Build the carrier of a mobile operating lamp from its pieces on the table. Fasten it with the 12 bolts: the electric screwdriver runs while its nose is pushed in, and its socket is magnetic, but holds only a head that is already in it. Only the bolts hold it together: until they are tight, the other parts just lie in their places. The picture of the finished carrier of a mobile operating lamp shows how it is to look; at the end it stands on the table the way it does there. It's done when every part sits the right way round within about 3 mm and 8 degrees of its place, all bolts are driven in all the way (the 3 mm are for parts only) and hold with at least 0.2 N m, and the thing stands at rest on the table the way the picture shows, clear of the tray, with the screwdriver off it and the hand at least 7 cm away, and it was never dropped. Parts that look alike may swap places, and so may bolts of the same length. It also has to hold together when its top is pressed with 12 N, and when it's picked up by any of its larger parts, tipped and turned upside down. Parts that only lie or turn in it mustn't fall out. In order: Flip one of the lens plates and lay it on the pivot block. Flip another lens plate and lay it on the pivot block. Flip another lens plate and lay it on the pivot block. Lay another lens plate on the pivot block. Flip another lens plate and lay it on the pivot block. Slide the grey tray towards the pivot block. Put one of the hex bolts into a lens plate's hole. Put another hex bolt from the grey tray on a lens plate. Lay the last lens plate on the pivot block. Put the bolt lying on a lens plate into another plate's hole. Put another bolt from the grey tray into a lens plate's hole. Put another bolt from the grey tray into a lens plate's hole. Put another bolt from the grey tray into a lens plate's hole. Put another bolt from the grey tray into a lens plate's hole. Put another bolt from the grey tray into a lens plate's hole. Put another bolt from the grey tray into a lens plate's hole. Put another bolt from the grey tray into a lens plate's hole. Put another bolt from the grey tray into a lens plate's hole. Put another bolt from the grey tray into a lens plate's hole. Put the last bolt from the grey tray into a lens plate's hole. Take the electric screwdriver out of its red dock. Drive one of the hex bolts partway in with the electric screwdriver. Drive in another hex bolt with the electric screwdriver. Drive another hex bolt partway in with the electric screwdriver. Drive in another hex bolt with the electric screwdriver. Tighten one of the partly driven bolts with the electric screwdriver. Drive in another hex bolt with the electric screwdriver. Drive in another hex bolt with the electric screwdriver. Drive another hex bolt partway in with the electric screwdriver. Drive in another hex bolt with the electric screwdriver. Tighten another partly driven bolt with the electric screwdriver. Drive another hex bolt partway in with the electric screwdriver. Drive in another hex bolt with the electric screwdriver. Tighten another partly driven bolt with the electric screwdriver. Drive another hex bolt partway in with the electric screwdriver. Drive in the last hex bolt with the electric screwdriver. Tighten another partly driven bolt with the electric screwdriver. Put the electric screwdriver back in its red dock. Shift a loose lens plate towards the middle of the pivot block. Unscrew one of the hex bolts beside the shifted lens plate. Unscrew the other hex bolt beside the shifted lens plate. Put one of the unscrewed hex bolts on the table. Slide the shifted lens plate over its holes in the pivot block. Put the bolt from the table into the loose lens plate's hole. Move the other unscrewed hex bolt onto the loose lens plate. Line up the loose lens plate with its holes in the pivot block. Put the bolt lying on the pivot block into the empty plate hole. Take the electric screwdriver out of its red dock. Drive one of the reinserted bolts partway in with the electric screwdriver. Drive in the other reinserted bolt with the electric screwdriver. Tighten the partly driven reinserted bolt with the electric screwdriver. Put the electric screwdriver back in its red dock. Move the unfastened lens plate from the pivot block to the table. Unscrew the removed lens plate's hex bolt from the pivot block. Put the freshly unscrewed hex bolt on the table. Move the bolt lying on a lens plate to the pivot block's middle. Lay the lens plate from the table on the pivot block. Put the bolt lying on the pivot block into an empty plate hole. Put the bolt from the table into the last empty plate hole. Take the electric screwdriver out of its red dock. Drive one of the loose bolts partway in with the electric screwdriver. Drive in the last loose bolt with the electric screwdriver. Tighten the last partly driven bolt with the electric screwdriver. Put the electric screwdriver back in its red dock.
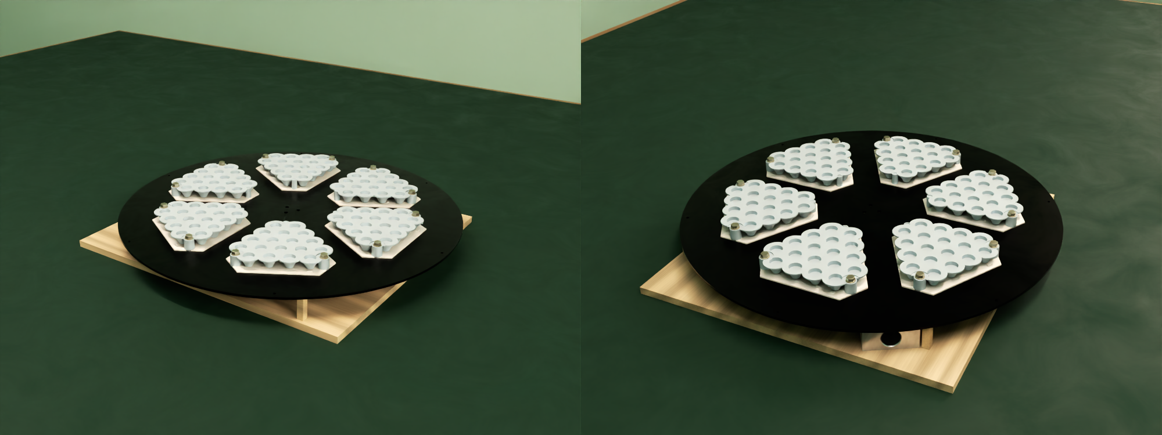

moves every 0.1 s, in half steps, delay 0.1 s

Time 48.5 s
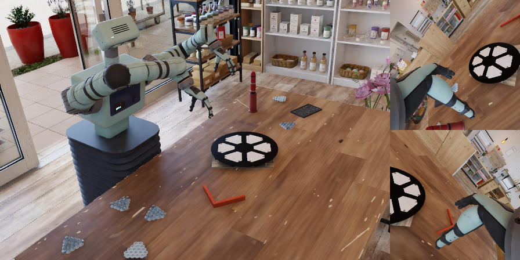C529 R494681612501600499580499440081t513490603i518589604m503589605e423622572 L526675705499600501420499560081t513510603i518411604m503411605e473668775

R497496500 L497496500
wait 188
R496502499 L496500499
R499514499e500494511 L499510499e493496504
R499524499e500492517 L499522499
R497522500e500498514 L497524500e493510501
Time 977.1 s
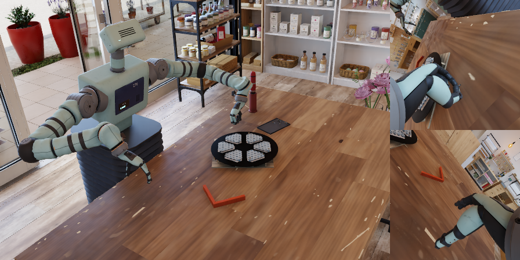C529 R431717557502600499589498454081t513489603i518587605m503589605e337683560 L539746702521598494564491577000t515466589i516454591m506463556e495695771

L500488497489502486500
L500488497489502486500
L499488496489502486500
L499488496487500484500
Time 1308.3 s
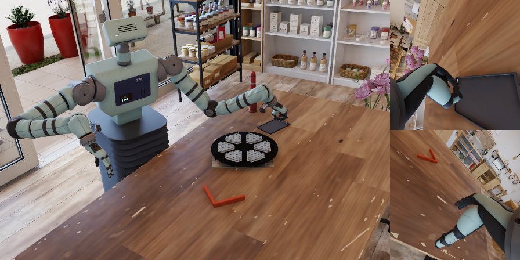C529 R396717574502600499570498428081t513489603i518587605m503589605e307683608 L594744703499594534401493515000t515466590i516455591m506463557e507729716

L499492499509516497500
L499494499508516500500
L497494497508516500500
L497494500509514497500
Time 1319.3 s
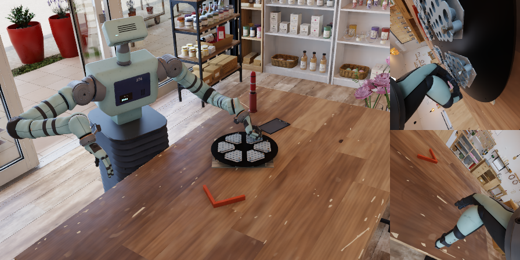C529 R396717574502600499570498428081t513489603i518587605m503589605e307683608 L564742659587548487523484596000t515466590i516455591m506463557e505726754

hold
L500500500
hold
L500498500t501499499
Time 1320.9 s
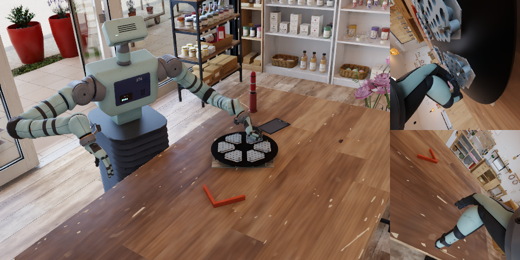C529 R396717574502600499570498428081t513489603i518587605m503589605e307683608 L564743658587548487523484596000t516466590i516455591m506463557e504727753

hold
hold
hold
hold
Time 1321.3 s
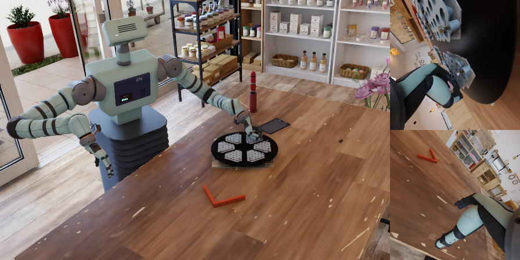C529 R396717574502600499570498428081t513489603i518587605m503589605e307683608 L564742658587548487523484596000t516466590i516455591m506463557e504727753

hold
hold
hold
Lt499499500
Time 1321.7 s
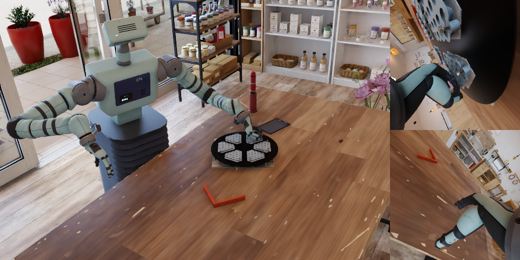C529 R396717574502600499570498428081t513489603i518587605m503589605e307683608 L564742658587548487523484596000t516466590i516455591m506463557e504727753

hold
hold
hold
hold
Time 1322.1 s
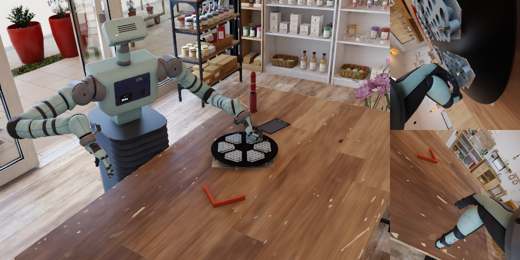C529 R396717574502600499570498428081t513489603i518587605m503589605e307683608 L564743658587548487523484596000t515466590i516455591m506463557e504727753

hold
hold
hold
hold
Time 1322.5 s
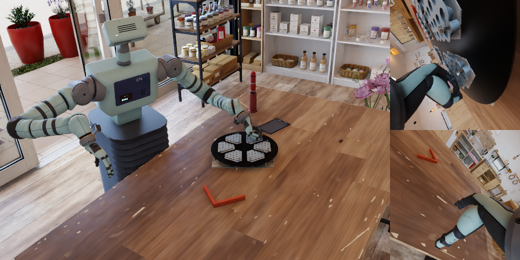C529 R396717574502600499570498428081t513489603i518587605m503589605e307683608 L564742658587548487523484596000t515466590i516455591m506463557e504727753

hold
hold
hold
hold
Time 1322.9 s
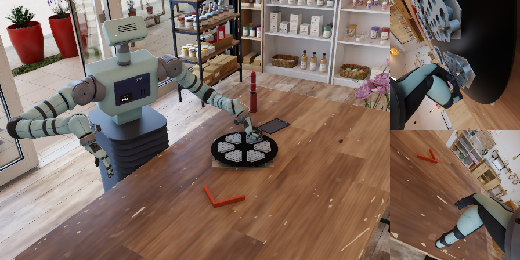C529 R396717574502600499570498428081t513489603i518587605m503589605e307683608 L564742658587548487523484596000t515466590i516455591m506463557e504727753

hold
hold
hold
hold
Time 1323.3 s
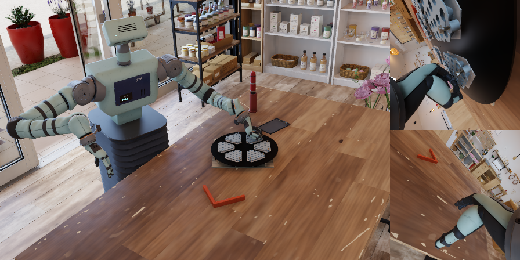C529 R396717574502600499570498428081t513489603i518587605m503589605e307683608 L564743658587548487523484596000t515466590i516455591m506463557e504727753

hold
hold
hold
hold
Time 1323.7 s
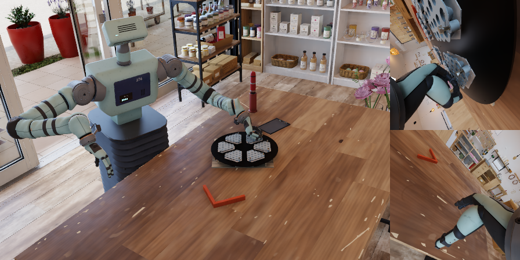C529 R396717574502600499570498428081t513489603i518587605m503589605e307683608 L564743658587548487523484596000t515466590i516455591m506463557e504727753

hold
hold
hold
hold
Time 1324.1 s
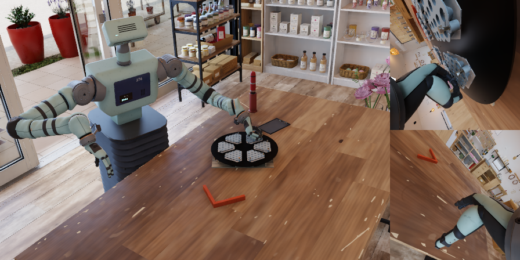C529 R396717574502600499570498428081t513489603i518587605m503589605e307683608 L564742658587548487523484596000t515466590i516455591m506463557e504727753

hold
hold
hold
hold
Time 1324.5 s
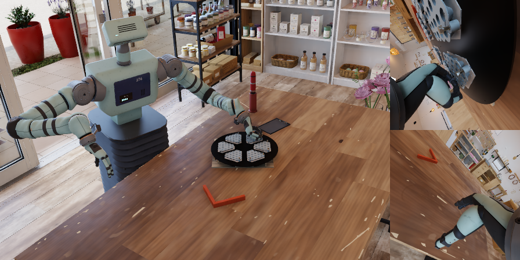C529 R396717574502600499570498428081t513489603i518587605m503589605e307683608 L564742658587548487523484596000t515466590i516455591m506463557e504727753

hold
hold
Lt501498499
hold
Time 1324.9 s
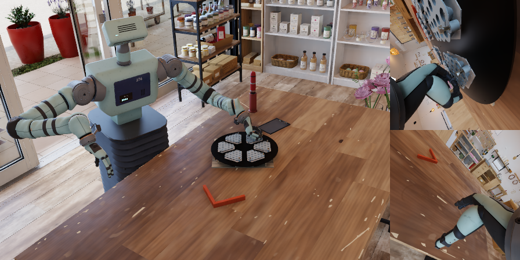C529 R396717574502600499570498428081t513489603i518587605m503589605e307683608 L564743658587548487523484596000t515466590i516455591m506463557e504727753

hold
L501498501497500500500
L500498503494500497500
L497498503492500494500
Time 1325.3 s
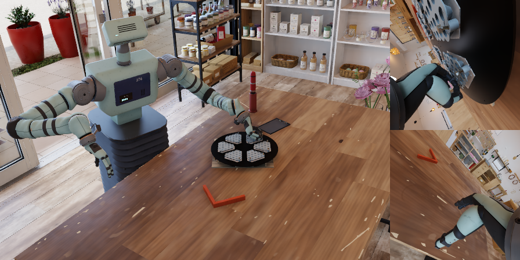C529 R396717574502600499570498428081t513489603i518587605m503589605e307683608 L564743658587547486523485596000t515466590i516455591m506463557e504727754

L497498503489500494500
L499498504490500496500
L499498504494500497500
L500498503497500497500
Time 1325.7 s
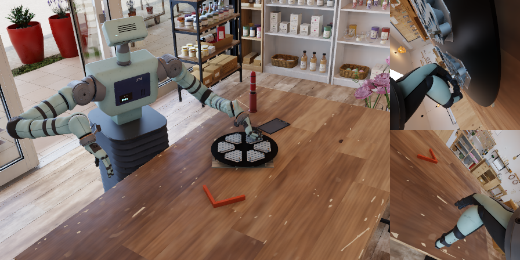C529 R396717574502600499570498428081t513489603i518587605m503589605e307683608 L564743659589543483523491597000t515466590i516455591m506463557e501729755

hold
L499496501
L499496501
Lt499499500i500501500
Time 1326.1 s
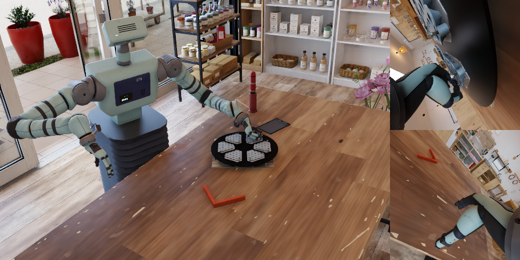C529 R396717574502600499570498428081t513489603i518587605m503589605e307683608 L564743659589542483523491597000t516466590i516455591m506463557e500729755

hold
hold
hold
Lt500498499i500502499
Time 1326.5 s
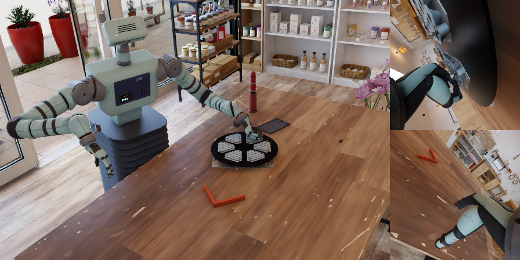C529 R396717574502600499570498428081t513489603i518587605m503589605e307683608 L564743659589542483523491597000t515466590i516455591m506463557e500729755

hold
hold
hold
hold
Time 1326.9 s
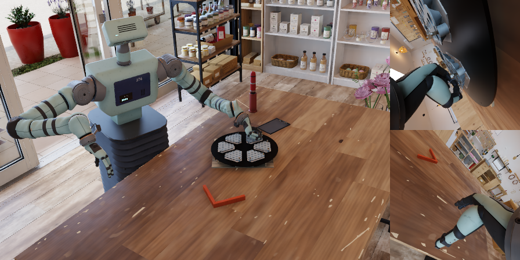C529 R396717574502600499570498428081t513489603i518587605m503589605e307683608 L564743659589542483523491597000t515466590i516456591m506463557e500729755

hold
hold
L500496503t501498499
L501496504
